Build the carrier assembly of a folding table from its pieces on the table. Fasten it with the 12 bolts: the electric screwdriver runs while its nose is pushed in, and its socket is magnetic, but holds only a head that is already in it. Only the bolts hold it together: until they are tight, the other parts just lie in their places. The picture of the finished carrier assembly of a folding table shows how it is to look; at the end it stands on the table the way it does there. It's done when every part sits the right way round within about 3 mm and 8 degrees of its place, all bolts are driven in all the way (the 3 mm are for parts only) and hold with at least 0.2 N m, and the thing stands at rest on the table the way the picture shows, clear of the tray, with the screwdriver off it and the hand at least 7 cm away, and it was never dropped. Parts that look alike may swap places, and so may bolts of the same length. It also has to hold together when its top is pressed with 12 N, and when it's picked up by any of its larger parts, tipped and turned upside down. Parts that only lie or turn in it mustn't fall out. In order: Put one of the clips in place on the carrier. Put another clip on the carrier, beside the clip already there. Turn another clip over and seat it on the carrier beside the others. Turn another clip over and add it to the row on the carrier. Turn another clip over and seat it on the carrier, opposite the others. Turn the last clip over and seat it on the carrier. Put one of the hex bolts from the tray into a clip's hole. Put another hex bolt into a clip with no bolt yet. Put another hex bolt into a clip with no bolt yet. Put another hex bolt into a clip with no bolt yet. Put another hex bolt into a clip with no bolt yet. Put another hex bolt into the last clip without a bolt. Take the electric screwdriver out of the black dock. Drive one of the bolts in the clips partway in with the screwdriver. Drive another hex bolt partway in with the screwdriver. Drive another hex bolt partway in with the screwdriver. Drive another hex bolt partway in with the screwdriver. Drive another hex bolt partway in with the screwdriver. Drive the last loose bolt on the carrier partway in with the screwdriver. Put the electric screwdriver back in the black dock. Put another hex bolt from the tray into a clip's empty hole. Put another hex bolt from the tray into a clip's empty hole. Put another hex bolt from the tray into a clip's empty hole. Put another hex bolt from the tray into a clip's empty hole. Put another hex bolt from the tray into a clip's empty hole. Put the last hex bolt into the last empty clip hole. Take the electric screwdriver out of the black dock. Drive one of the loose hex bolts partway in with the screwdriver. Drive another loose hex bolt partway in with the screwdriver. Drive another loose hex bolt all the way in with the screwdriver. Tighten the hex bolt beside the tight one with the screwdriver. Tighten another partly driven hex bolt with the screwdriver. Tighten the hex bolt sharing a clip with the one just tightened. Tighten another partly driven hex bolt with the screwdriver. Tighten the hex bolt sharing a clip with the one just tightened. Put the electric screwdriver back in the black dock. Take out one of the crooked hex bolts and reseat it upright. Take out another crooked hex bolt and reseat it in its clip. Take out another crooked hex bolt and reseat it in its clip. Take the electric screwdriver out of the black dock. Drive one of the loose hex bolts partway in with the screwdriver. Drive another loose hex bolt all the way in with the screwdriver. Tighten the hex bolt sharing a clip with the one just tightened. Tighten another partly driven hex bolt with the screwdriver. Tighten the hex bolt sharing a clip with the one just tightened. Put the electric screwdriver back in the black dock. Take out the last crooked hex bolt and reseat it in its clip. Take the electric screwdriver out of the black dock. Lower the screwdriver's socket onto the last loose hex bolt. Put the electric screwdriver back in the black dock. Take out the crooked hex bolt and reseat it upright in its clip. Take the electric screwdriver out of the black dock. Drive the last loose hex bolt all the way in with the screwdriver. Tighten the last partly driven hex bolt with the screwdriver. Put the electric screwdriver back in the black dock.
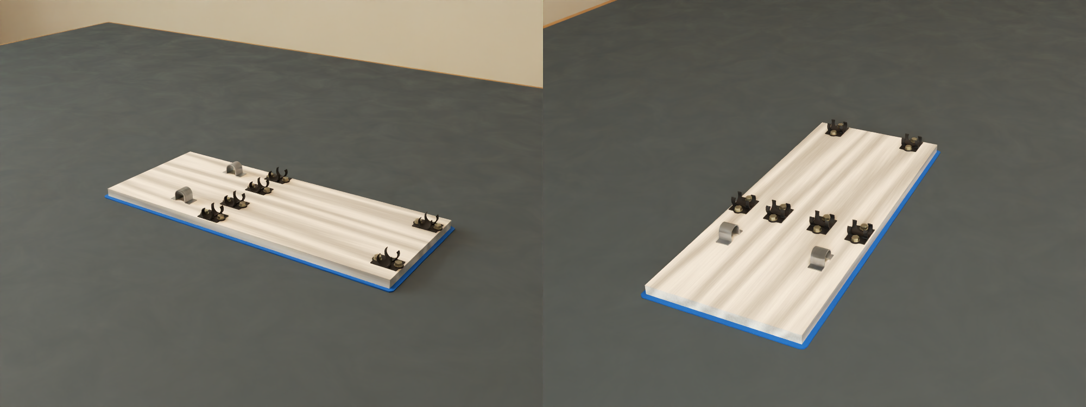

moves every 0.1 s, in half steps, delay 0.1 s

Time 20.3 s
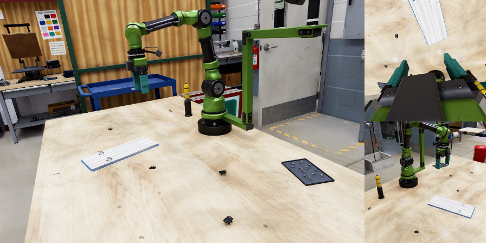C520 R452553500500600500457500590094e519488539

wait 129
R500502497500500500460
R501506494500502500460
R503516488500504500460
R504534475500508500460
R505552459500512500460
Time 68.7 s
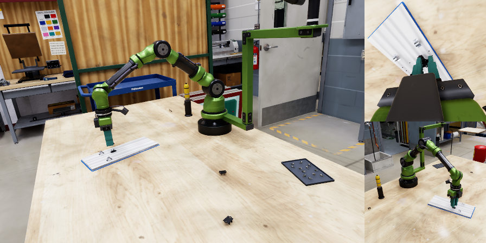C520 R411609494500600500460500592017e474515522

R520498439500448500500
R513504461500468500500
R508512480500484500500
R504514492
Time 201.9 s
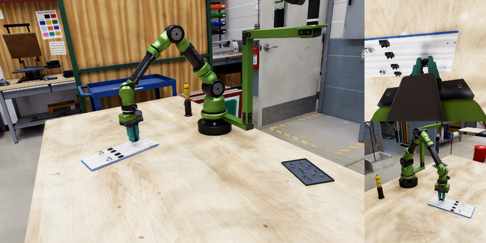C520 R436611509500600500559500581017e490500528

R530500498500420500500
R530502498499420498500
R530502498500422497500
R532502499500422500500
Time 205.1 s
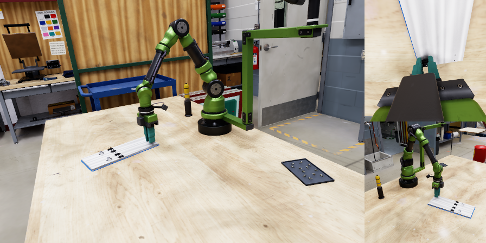C520 R453614510500600500436500577017e494496535

R505508504
R501506502
R500506500
R500506500
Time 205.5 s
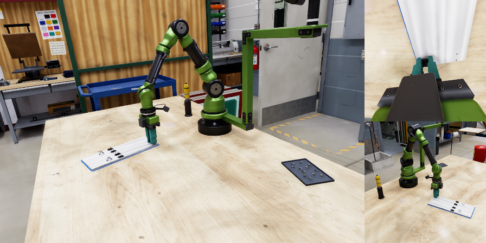C520 R454616511500600500436500577017e494497535

hold
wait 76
R500502500500500500517
hold
hold
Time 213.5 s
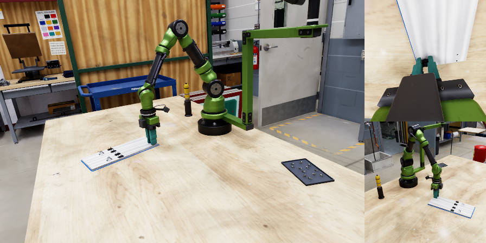C520 R454617511500600500436500577017e493497535

hold
hold
hold
R499498498
R500492500
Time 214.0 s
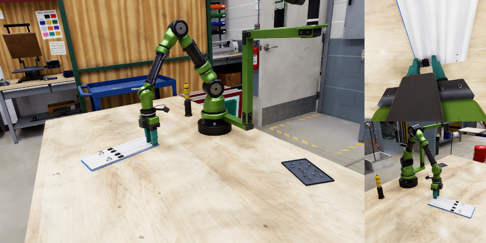C520 R454617511500600500436500577034e493497535

R498478501
R500464503
R497454512500504500500
R494450526498506501500
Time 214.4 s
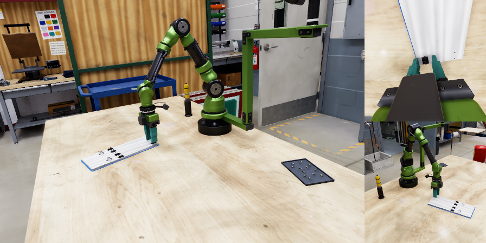C520 R454611511500600500437500577034e499494537

R490442547497512502500
R485432568498516504500
R483424579498520504500
R481420583498522504500
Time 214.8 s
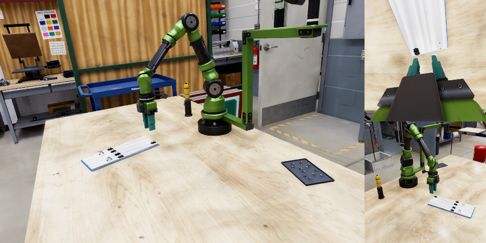C520 R451597523498600499444500583034e511489542

R482420585498522504500
R486424587498520504500
R489430587499522506500
R491434586499522506500
